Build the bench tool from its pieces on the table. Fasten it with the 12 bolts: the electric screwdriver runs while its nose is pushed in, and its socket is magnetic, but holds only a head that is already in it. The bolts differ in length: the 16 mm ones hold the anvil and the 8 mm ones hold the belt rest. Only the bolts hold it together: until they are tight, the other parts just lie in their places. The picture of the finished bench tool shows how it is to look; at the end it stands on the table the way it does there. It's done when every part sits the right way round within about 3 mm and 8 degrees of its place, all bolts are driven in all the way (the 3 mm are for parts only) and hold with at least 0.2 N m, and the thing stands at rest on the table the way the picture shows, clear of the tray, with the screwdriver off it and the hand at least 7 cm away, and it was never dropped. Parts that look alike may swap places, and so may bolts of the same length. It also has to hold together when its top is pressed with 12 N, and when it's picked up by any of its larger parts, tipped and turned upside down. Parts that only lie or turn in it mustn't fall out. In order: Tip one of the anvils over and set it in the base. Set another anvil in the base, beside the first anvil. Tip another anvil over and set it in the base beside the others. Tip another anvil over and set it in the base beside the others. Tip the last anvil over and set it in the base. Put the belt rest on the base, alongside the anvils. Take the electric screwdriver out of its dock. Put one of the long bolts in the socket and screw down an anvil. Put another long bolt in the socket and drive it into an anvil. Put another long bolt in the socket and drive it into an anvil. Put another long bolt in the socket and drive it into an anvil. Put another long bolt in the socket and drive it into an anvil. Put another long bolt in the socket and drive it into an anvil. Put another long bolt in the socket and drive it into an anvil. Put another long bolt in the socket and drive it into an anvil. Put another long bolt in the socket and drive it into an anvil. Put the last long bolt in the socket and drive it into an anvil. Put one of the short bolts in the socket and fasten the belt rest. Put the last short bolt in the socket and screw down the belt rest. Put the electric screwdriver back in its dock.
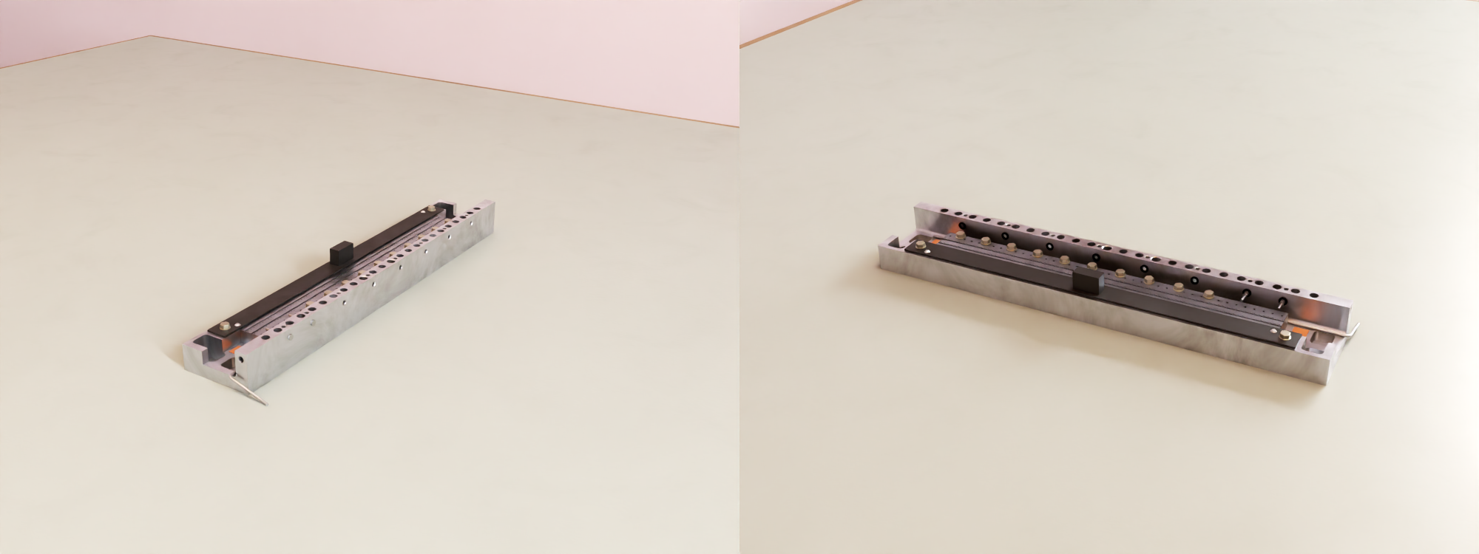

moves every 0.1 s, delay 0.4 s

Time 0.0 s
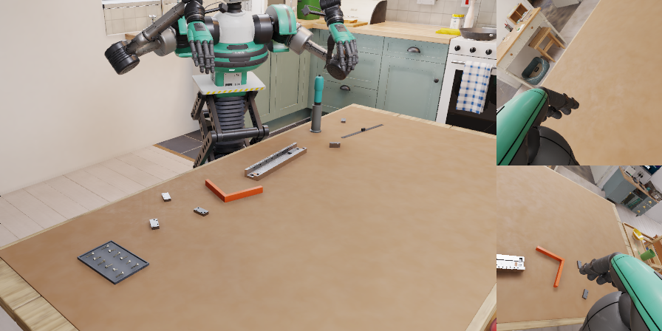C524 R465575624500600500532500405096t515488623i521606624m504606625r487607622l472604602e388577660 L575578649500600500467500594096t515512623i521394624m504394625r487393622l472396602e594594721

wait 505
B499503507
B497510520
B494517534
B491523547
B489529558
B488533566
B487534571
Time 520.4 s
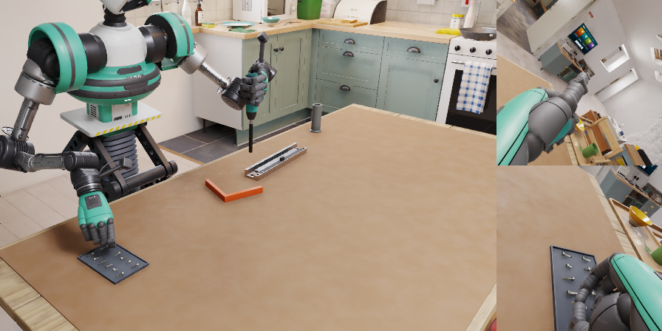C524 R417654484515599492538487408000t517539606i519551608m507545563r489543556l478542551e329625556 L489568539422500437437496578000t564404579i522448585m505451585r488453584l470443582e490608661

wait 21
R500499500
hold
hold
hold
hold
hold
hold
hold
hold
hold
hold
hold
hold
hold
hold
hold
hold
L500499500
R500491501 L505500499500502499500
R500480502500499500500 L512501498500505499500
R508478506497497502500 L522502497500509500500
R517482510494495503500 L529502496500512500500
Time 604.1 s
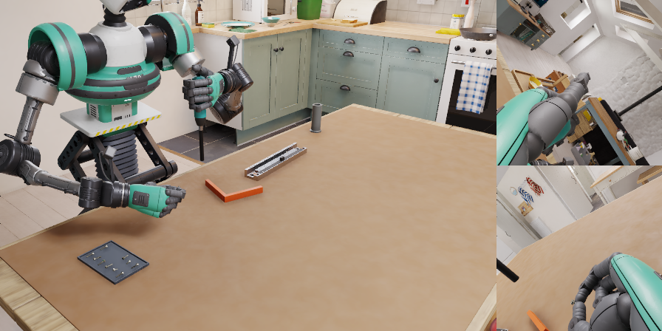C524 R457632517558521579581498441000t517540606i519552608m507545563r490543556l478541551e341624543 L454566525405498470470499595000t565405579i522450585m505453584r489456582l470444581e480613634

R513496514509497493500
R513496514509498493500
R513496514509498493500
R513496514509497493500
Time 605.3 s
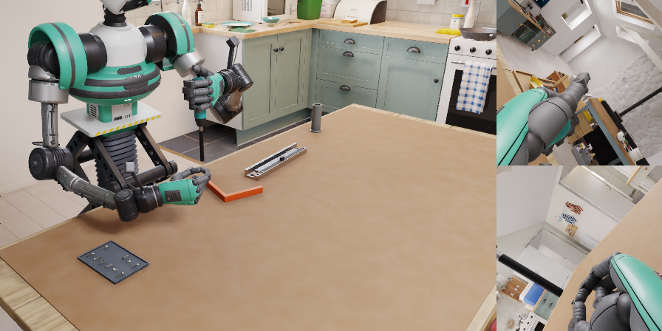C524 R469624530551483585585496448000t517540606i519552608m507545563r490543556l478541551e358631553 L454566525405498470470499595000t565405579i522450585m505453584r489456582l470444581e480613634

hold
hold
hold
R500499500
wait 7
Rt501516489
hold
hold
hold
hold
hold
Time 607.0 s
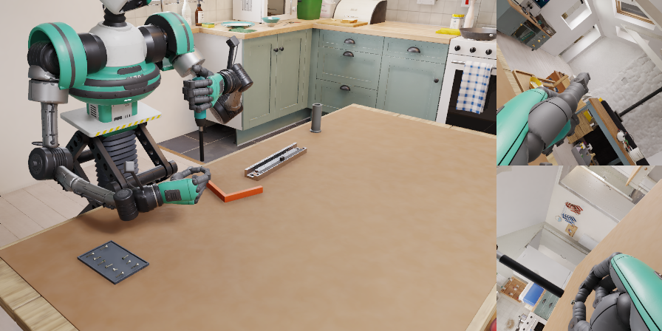C524 R469624530551483584585496448000t517540606i519552608m507545563r490543556l478541551e358631553 L454566525405498470470499595000t565405579i522450585m505453584r489456582l470444581e480613634

hold
hold
hold
hold
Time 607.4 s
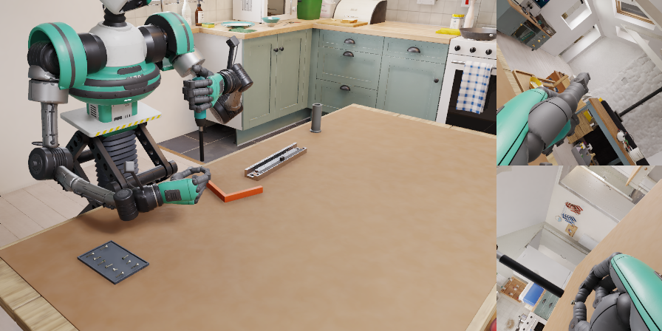C524 R469624530551483584585496448000t517540606i519552608m507545563r490543556l478541551e358631553 L454566525405498470470499595000t565405579i522450585m505453584r489456582l470444581e480613634

hold
hold
hold
hold
hold
hold
hold
hold
hold
hold
Rt502516488
hold
hold
hold
hold
hold
hold
hold
hold
hold
Rt503516489
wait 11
L500499500
R500498500500502500500 L500499499500496499500
R500497500500505500500 L501499497500491499500
R500497501500506500500 L501500496501487499500
R501496501500507500500 L501501495501484499500
R501496501500506500500 L501500495500483500500
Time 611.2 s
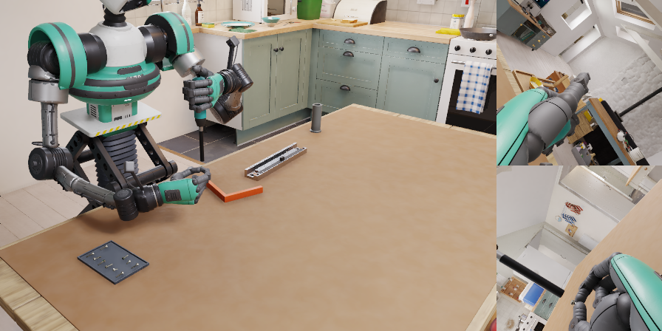C524 R469624530552483584585496447000t517540606i519552608m507545563r490543556l478541551e357631553 L454566524405498468468499595000t565405579i522450585m505453584r489456582l470444581e480613635

R500496500500504500500 L501500495499485500500
R500498500 L501499496500488499500
L501498497500492499500
L500499498500496500500
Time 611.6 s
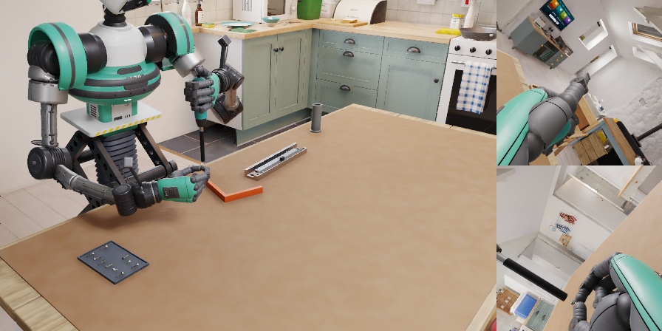C524 R470622530560484579579496439000t517540606i519552608m507545563r490543556l478541551e355632557 L455567521415499448448499585000t565405579i522450585m505453584r489456582l470444581e480615639

hold
hold
hold
hold
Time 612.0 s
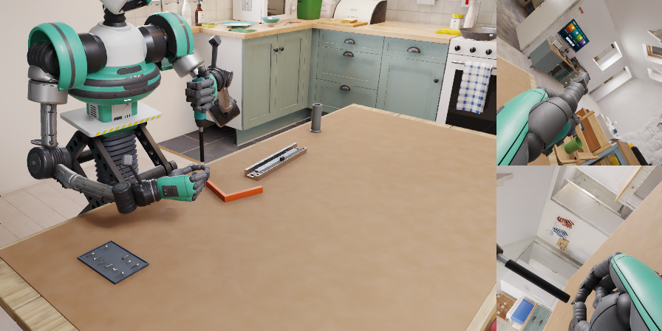C524 R470622529561483578578496438000t517540606i519552608m507545563r490543556l478541551e355632557 L456567519422498437437499578000t565405579i522450585m505453584r489456582l470444581e477617639

hold
hold
hold
hold
hold
hold
hold
Ri503486490
hold
hold
hold
hold
hold
hold
hold
hold
hold
Rt503516488
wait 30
Rt504516488
hold
hold
hold
R499498500
R498497499
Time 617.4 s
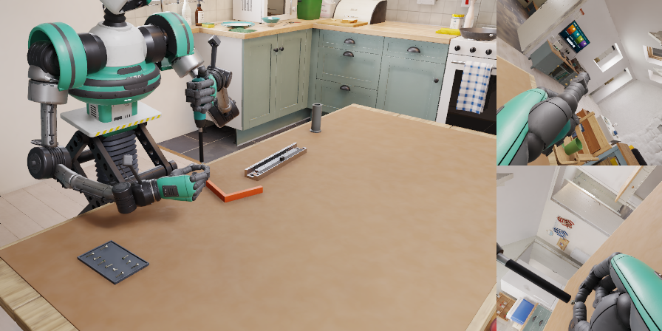C524 R470622529561483578578496438000t517540606i519552608m507545563r490543556l478541551e355632557 L456567519422498437437499578000t565405579i522450585m505453584r489456582l470444581e477617639

R498497499
R499497499
hold
R501498500
hold
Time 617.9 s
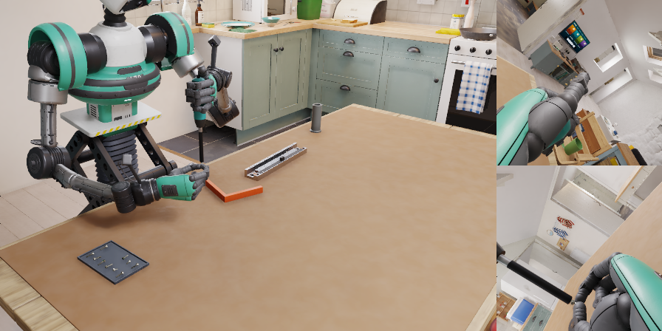C524 R470621529561484578578496438000t517540606i519552608m507545563r490543556l478541551e354632557 L456567519422498437437499578000t565405579i522450585m505453584r489456582l470444581e477617639

R501499502
R500499502
R499499501
R498499500
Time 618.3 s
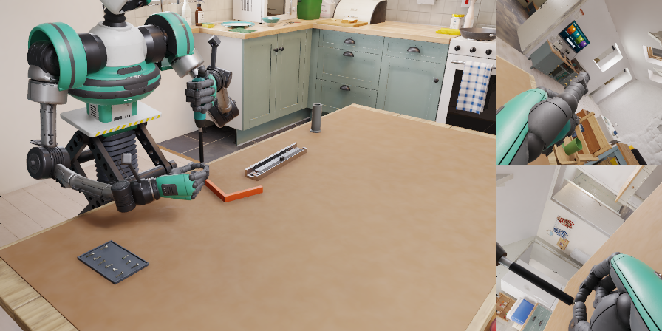C524 R470621529561484578578496438000t517540606i519552608m507545563r490543556l478541551e354632557 L456567519422498437437499578000t565405579i522450585m505453584r489456582l470444581e477617639

R499499499
hold
hold
R501498500
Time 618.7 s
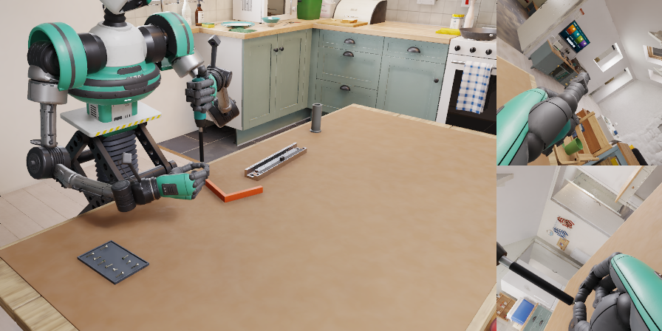C524 R470621529561483578578496438000t517540606i519552608m507545563r490543556l478541551e354632557 L456567520422498437437499578000t565405579i522450585m505453584r489456582l470444581e477617639

hold
R500497500
R499497501
hold
hold
